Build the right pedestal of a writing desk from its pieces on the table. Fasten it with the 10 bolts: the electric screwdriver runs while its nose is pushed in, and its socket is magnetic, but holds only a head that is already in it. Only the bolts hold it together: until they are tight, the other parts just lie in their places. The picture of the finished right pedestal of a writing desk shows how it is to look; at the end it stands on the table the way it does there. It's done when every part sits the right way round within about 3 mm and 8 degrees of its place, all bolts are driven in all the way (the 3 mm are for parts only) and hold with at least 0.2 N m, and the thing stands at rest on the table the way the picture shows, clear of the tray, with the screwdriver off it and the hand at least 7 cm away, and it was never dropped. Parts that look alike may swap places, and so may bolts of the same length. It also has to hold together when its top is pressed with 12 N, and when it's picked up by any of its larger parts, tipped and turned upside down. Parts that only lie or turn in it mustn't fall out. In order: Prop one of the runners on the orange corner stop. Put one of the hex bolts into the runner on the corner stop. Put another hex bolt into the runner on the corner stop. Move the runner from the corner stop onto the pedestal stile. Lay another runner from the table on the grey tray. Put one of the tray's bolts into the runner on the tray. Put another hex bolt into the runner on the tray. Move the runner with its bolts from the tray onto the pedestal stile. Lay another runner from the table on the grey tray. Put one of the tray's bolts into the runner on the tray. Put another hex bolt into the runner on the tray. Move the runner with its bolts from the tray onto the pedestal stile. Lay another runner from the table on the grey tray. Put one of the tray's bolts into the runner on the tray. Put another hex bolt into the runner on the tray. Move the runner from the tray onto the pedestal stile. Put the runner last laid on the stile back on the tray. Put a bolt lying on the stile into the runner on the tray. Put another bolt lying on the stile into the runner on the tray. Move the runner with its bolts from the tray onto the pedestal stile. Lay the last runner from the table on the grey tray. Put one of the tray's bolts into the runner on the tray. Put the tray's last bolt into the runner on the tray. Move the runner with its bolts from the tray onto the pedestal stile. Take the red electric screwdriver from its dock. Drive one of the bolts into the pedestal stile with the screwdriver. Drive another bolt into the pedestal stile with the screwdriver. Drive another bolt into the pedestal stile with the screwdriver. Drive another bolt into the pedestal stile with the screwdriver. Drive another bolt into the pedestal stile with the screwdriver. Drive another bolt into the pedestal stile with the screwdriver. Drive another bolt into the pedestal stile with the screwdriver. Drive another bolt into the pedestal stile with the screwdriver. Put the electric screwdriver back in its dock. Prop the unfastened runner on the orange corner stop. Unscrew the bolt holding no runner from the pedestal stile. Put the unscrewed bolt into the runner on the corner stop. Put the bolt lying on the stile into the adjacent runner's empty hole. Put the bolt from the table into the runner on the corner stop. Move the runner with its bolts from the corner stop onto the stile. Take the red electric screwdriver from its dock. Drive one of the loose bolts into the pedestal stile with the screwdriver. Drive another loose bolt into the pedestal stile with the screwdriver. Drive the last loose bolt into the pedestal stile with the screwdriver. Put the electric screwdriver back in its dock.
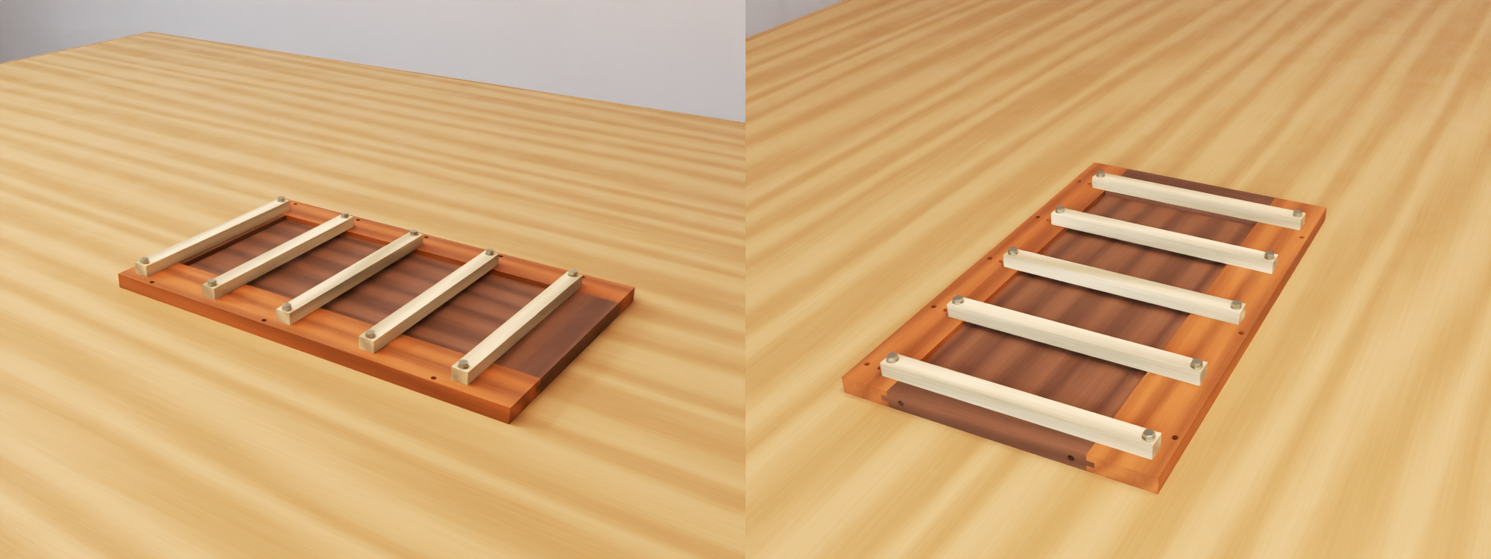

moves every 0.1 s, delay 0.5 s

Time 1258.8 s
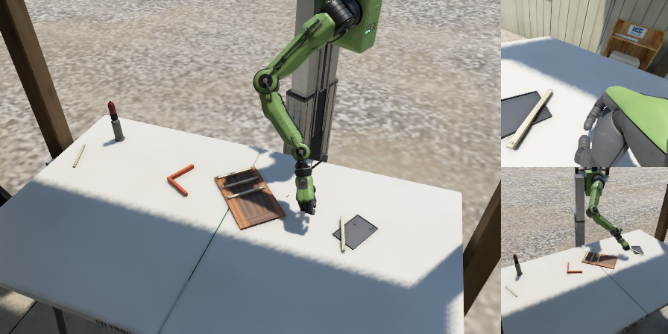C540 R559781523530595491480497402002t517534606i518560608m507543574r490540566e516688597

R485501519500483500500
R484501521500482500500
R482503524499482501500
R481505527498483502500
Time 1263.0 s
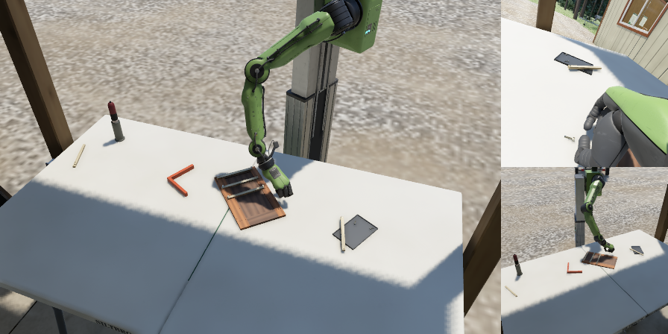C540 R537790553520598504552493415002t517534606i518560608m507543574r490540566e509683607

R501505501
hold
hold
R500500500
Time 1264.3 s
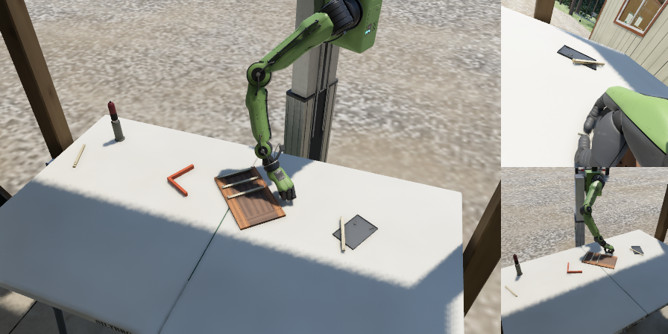C540 R540796555517599500550492414002t517534606i518560608m507543574r490540566e512689611

R501502500
R500500500500500500500
Rt500501501
hold
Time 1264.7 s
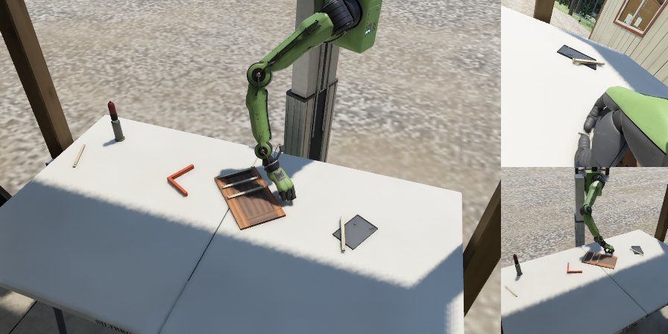C540 R540797555517599500550491414002t517534606i518560608m507543574r490540566e512690612

hold
R501500500
hold
hold
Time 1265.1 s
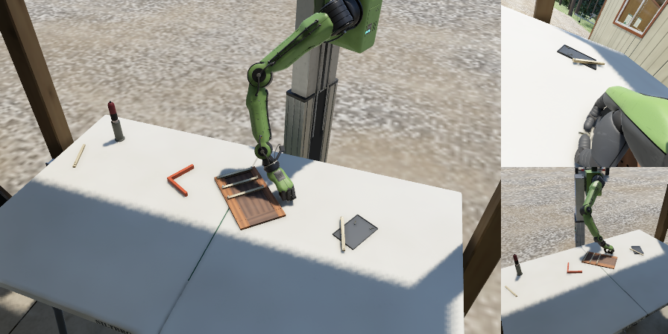C540 R540797555517599499550491414002t517534606i518560608m507543574r490540566e512690612

hold
Rt501500501
hold
hold
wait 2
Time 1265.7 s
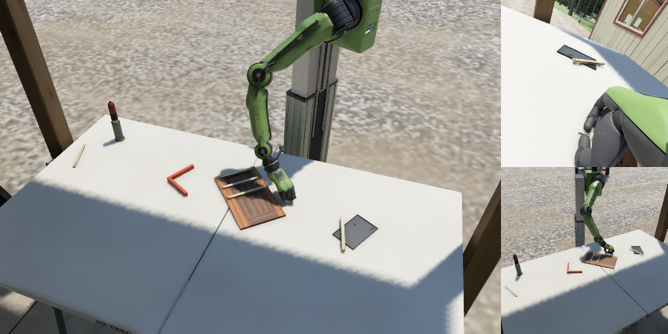C540 R540797555517599499550491414002t518535606i518560608m507543574r490540566e512690612

Rt501499500
hold
Rt500499500
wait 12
Rt499501501i500498500
Rt499504500i500495500
Rt500504500
Ri501495500
Ri500495500
R501500500t500501500i500496500
Rt500503500
Rt500500499i500498498m500500499r500500499
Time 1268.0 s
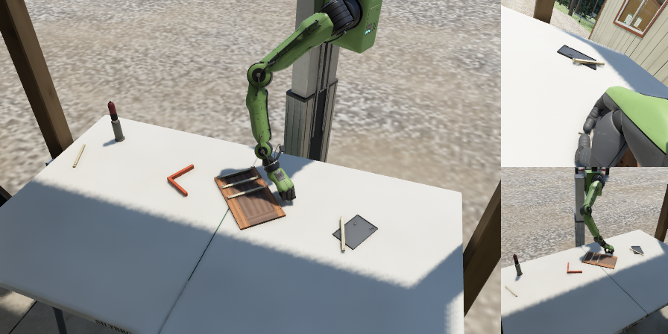C540 R540797555517599499550491414000t517538606i519556608m507543574r490540566e512690612

Rt500501499m500500497r500500497
Rt501502499i501497499
Rm500500497r500500497
R500498500m500500497r500501498
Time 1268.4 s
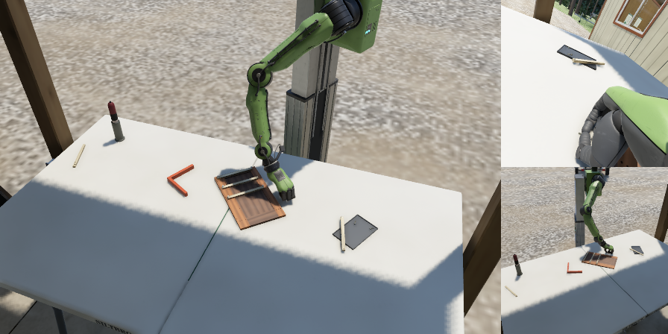C540 R540797555517599499550491414000t517539606i519552608m507543574r490540566e512690612

R500493500502499500500i500498499r500501498
R500489500503499500500
R500487499503498499500
R500489500503498499500
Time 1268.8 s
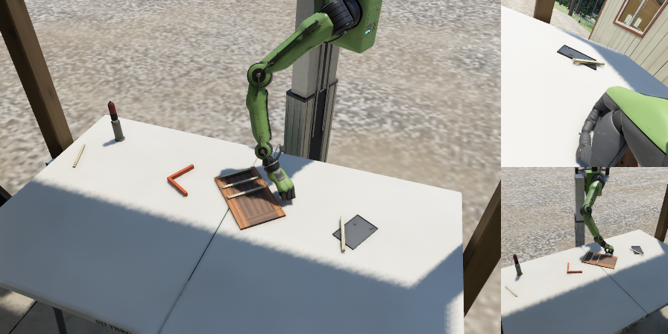C540 R540797555517599499550491414000t518539606i520551608m507543571r490540563e512690612

hold
hold
R500500500500500500500m500501499
hold
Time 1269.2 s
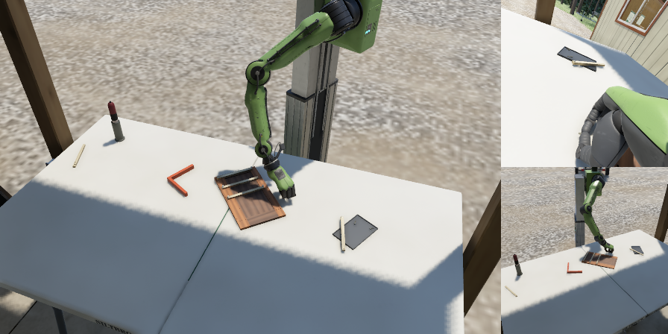C540 R540793555517598503551494414000t518539606i519551608m507543569r490541561e510685609

hold
hold
hold
hold
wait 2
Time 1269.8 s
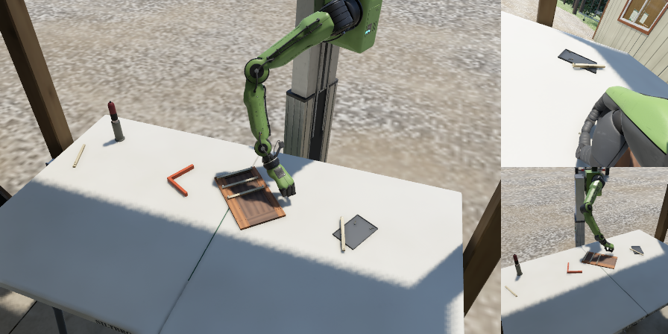C540 R540792555517598504552495415000t518539606i519551608m507544568r490541561e509683608

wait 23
Rt500503498
hold
hold
hold
hold
hold
hold
hold
hold
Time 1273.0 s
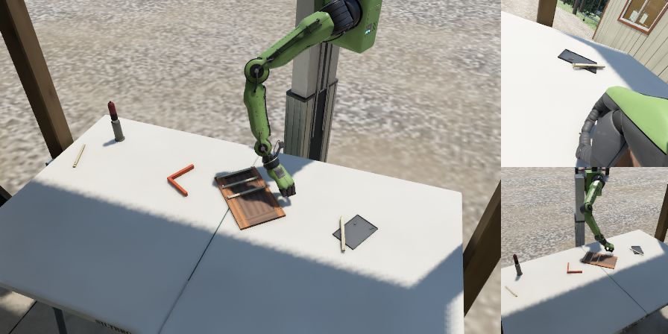C540 R540792555517598504552495415000t518539606i519551608m507544568r490541561e509683608

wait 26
Rt501503498
Ri500499499
hold
hold
hold
hold
hold
hold
hold
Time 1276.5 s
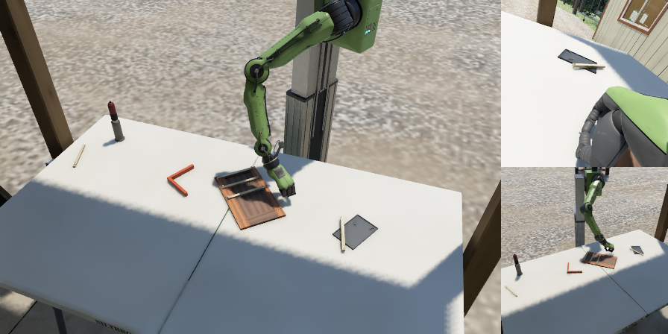C540 R540792555517598504552495415000t518539606i519552608m507544568r490541561e509683608

R501495498500498499500
R502490497500495498500
R504482495500490496500
R506475493500487494500
R507470492501485494500
R508469492502483494500
R509468492503483494500
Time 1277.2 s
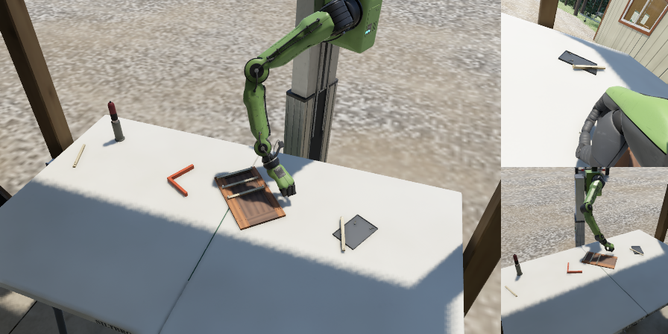C540 R540790554519598505555494416000t518539606i519552608m507544568r490541561e508682607

R510468493503483494500
R510468494504482495500
R510469495505482496500
R510469495506483497500
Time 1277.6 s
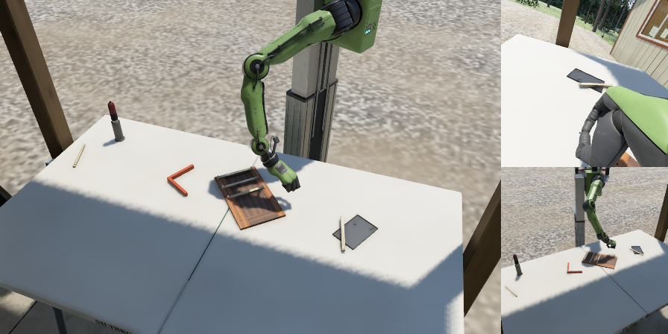C540 R544778551525596511571489431000t518539606i519552608m507544568r490541561e508672597

R511469495506483497500
R511471495506484497500
R510474496506485498500
R508480498505488499500
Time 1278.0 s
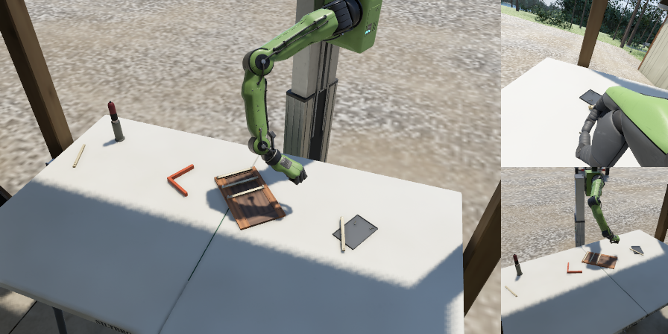C540 R548764549527593524586487451000t518539606i519552608m507544568r490541561e511662584

R506486499504492500500
R503492499503496500500
hold
hold
